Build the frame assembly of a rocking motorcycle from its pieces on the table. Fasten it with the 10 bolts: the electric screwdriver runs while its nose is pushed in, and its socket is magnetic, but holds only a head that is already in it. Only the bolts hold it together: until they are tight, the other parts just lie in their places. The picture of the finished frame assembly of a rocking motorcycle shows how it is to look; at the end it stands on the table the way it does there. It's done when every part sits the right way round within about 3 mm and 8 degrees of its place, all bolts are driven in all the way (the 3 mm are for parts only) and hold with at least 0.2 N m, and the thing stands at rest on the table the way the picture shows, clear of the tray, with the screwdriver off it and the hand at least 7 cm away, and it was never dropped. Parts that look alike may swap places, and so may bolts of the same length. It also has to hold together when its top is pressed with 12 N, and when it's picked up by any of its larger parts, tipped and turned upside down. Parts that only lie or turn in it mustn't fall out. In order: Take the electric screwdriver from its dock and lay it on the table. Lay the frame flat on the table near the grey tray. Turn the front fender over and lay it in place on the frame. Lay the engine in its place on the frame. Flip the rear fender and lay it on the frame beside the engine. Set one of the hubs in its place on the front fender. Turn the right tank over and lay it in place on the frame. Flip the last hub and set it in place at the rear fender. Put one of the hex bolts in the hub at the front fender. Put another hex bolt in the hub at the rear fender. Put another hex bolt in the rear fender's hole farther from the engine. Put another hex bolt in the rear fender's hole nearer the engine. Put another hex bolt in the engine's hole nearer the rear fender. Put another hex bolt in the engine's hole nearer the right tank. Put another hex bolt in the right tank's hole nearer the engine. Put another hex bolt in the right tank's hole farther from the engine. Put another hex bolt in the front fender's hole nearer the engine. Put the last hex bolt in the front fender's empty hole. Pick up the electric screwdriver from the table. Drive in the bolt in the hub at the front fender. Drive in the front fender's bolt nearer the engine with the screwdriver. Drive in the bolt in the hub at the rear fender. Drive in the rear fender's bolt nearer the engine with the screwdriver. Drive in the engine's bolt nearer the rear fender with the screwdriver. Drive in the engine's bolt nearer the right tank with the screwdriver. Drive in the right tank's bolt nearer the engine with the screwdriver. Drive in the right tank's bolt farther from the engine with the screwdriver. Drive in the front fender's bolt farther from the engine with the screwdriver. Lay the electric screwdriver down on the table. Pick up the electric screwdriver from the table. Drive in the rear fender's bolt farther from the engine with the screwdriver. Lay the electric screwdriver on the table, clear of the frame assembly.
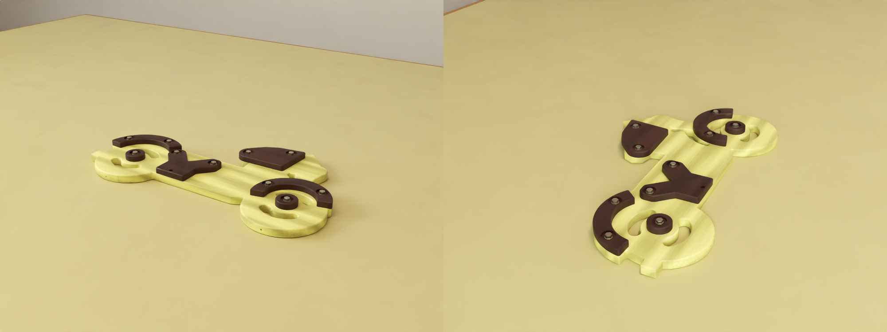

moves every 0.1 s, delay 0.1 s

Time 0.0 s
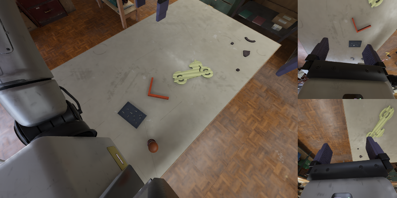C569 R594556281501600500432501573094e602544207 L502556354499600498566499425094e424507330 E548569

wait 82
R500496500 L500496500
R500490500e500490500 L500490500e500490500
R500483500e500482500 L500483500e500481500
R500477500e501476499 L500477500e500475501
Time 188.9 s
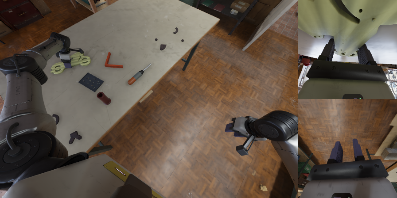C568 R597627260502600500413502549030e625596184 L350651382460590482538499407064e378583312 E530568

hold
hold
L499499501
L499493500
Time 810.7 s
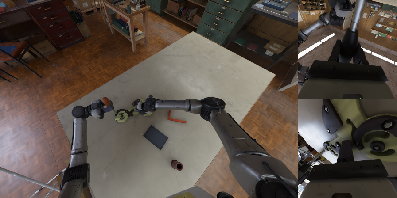C562 R481683321447583514580555478000e581619298 L444645315596498528472499596035e417648223 E484562

L500502501
L500502500
hold
L499502498
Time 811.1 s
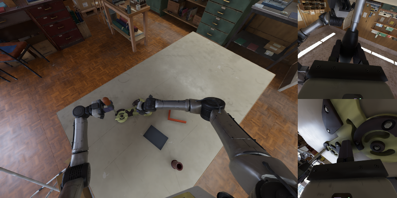C562 R481683321447583514580555478000e581619298 L444646316596497528472499596035e417648224 E484562

hold
L500503498
L500504499
L499505499
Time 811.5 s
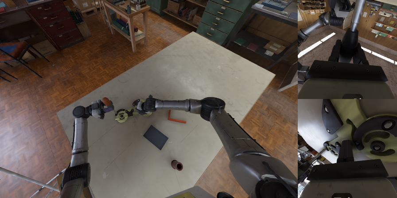C562 R481683321447583514581555478000e581620298 L444646316596497528472499596035e417648224 E484562

L499504498
hold
L500503497
hold
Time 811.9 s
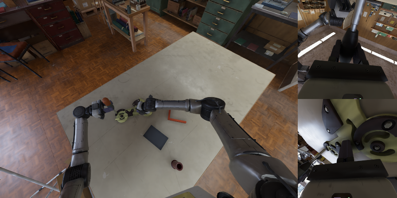C562 R481683321447583514581555479000e581620298 L443646316596496528472500596035e417648224 E484562

L500503499
hold
hold
L500503499
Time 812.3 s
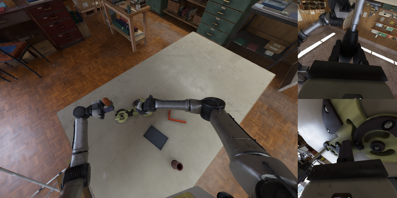C562 R481683321447583514581555479000e581619298 L444646316596496528472499596035e417648223 E484562

L498504499
hold
L499505499
hold
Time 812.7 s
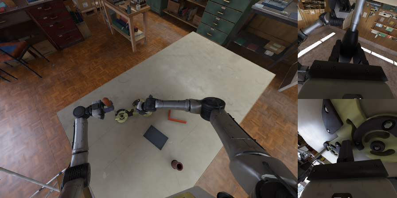C562 R481683321447583514581555479000e581619298 L443647316596497528472500596035e417648224 E484562

hold
hold
hold
hold
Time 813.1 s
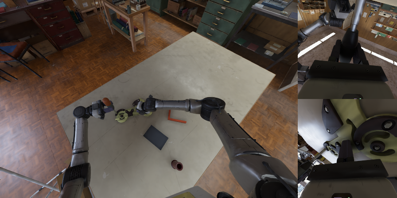C562 R481683321447583514581555479000e581619298 L443647316596497528472500596035e417648224 E484562

hold
hold
hold
hold
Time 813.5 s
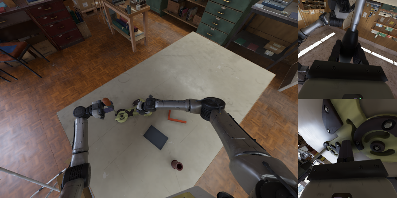C562 R481683321447583514581555479000e581619298 L443647316596497528472500596035e417648224 E484562

hold
hold
hold
hold
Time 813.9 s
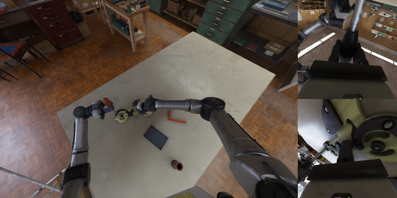C562 R481683321447583514581555479000e581619298 L443647316596497528472500596035e417648224 E484562

hold
L500503499
hold
hold
